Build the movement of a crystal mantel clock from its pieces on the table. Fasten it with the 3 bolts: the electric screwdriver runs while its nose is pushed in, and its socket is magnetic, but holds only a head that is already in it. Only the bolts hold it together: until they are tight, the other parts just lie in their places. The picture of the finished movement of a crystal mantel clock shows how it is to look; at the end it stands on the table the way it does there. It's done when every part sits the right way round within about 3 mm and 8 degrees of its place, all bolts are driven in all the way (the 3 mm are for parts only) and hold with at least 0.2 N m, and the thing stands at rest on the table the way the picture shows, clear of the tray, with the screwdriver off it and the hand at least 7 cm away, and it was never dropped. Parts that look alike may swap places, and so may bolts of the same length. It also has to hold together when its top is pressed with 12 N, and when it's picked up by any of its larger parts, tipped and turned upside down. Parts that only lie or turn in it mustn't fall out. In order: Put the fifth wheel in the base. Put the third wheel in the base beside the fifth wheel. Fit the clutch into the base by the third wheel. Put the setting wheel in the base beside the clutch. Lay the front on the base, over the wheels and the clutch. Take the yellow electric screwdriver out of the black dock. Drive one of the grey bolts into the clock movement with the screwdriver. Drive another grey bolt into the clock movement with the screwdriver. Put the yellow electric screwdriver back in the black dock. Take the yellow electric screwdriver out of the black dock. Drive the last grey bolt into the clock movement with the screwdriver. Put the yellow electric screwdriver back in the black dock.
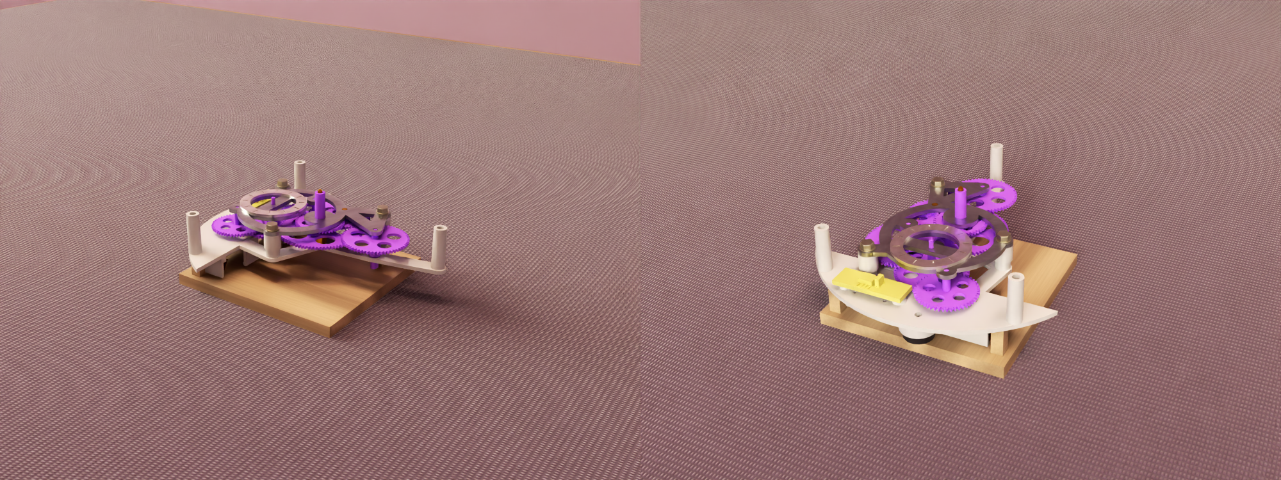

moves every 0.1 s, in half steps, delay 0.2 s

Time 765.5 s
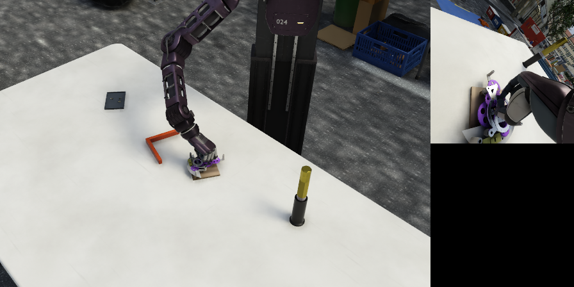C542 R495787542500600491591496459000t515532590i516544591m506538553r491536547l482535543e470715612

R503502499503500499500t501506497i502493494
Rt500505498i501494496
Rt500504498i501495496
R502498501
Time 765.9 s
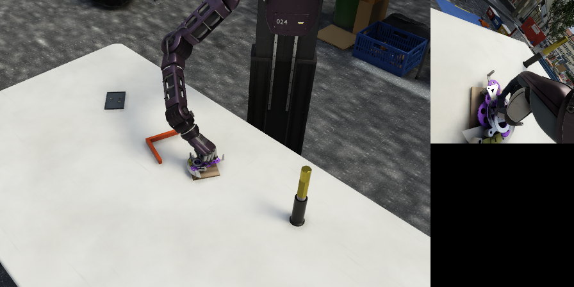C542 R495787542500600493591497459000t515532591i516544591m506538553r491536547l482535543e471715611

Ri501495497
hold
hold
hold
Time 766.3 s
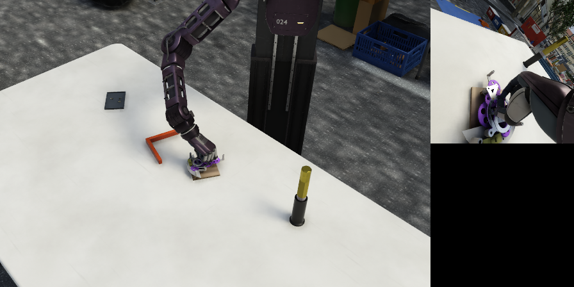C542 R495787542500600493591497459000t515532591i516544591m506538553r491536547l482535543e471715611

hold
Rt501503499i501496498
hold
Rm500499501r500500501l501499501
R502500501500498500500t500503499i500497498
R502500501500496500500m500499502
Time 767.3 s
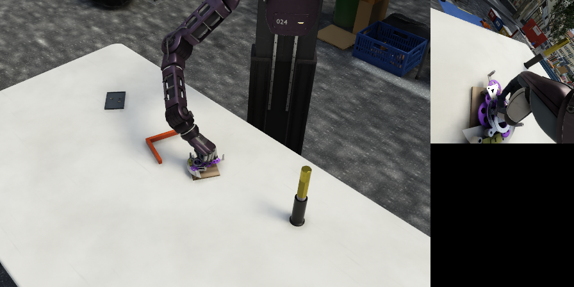C542 R495787542500600492592497461000t515531591i516545591m506537555r492536548l482534544e471715611

R503500499500504500500
R503500499500506500500
R501500498500506500500
R501500498500506500500m500500501
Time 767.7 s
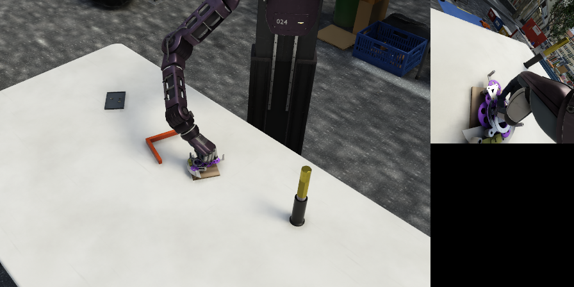C542 R495787542500600493592497460000t515531591i516545591m506537555r492535549l482534544e471715611

R501500498499506502500
hold
hold
R502502501500498500500
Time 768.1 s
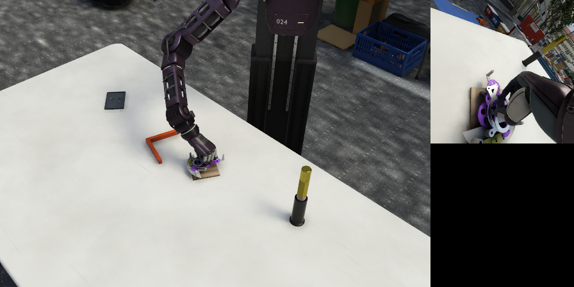C542 R495787542500600492590497456000t515531591i516545591m506537555r492535549l482534544e471715611

R502500501500496500500
R502500501500496500500
Ri500498499
R503500499502498501500
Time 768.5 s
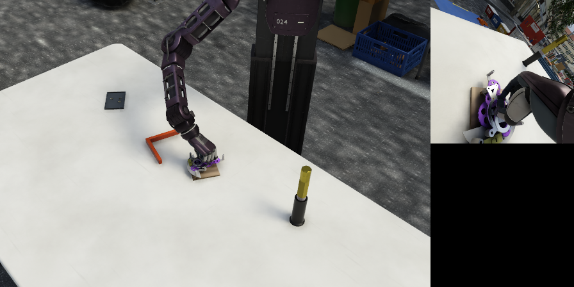C542 R495787542500600492590497457000t515531591i516545591m506537556r492535549l482534544e471715612

hold
hold
hold
hold
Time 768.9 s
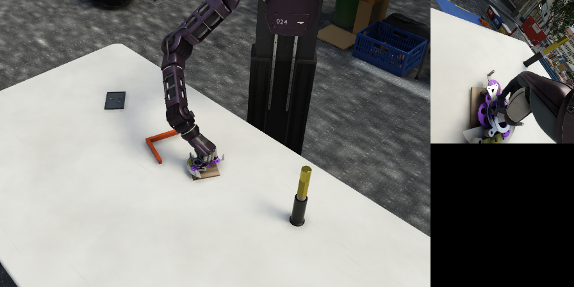C542 R495787542499600493591498458000t515532591i516545591m506537556r492535549l482534544e471715611

Rt500503498
Re524530515
hold
R501502503t500503499
R502500501500500500500t500501500i500499500
Rt500499500i500501500
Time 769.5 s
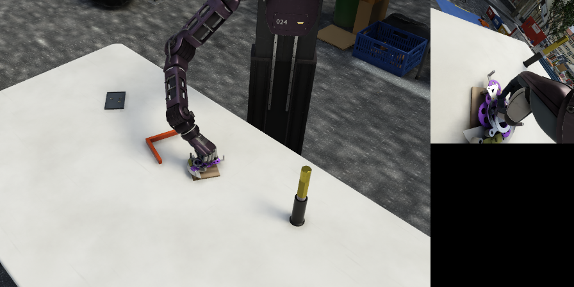C542 R495787542500600493591497458000t515532590i516545591m506537556r492535549l482534544e474719613

Rt500498500i500503500
Rt500497500
hold
Rt500499500i499502500m500500502r500500502l500500501
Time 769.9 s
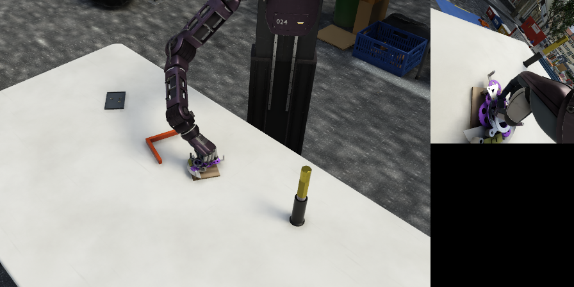C542 R495787542500600493591497458000t515531590i516546591m506537556r492535549l482534544e474719613

Ri499502501m500500504r500500503
R500498500m500500505r500500503l501498503
R500490500r500500503
R500480500i500501500l500499503
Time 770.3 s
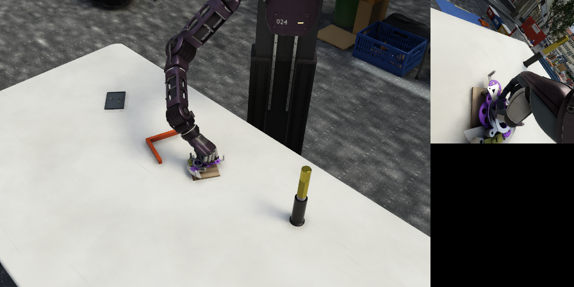C542 R495787542500600493591497458002t515529590i515549591m506537558r492535551l482534545e474719613

R500472496m500500501
R498468492m500500501r500500501
R497470489l500500502
R496478488
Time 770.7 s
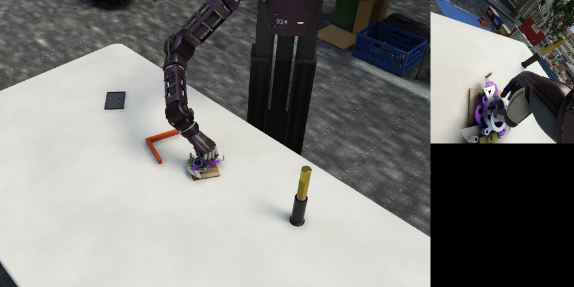C542 R495783541500600493591497458002t515529590i515550592m506537561r492535554l482533548e472717613

R497486489r500499501
hold
R501498498
Rm499500501r500500501
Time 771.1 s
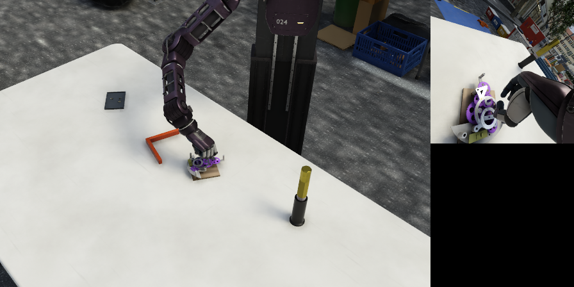C542 R494779539500600493591497458002t515529590i515550592m506537562r492534555l482533550e471716612

hold
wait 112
R502500501500496500500t500499500
R504506505502484497500
R506512506503472492500i500501500
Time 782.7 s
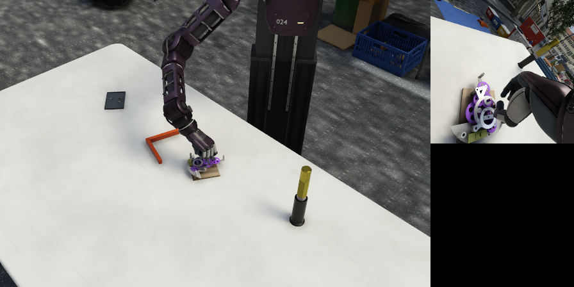C542 R494779539500600493591497459002t515529590i515550592m505537562r492534556l482533550e471716612

R506514506504464490500
R506514506504462490500t500499500
R506512506503464492500e516496456
R506512506503466492500
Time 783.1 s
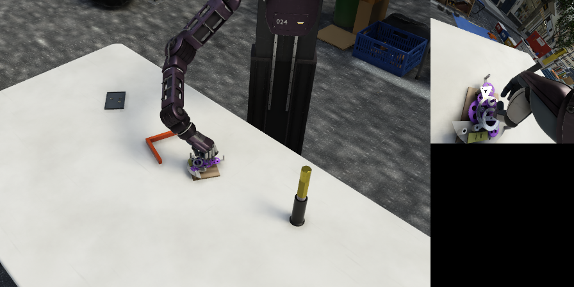C542 R494782540506600495597493477004t515528590i515551592m505537563r492534556l482533550e474717607

R506516506501472494500e514492459
R504520505501482494500
R502520504501490498500
R502516504e506498487
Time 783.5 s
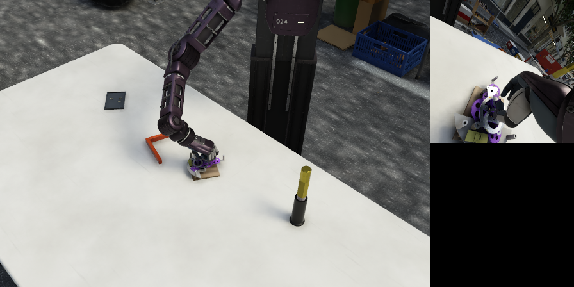C542 R495785541512599498599488498004t515527590i515551592m505537563r492534556l482533550e477716599

hold
hold
hold
hold
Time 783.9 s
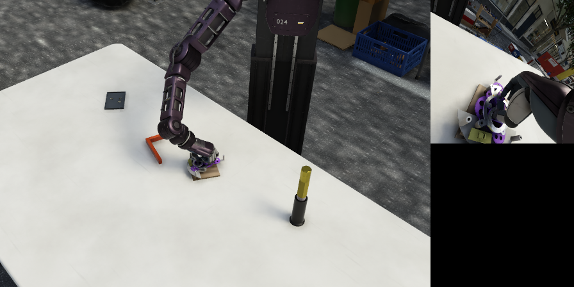C542 R495787541513599499599487500004t514528590i515551592m505537563r492534556l482533550e478716596

Rt500499501
hold
Rt500499502
hold
Rt500504501i500495500
hold
Rt500504500i500495500
Rt500501500i501495500
Rt500498500i501497500
